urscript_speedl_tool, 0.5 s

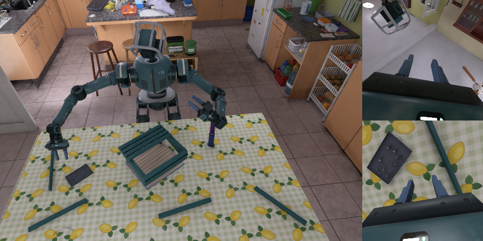R -783 1210 917, 3 94 -34, -100 0 -8, 46. L 47 845 1038, -78 -51 37, -43 0 -90, 46. Base. Camera 1283, -1 70 72, 100 2 0

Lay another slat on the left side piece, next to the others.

speedl(in_tool([0.000, 0.000, 0.000, 0.00, 0.00, 0.00]), a=5) # right
rq_move(148) # right
speedl(in_tool([0.000, 0.000, 0.000, 0.00, 0.00, 0.00]), a=5) # left
rq_move(148) # left
set_base([0.009, -0.168, 0.193])
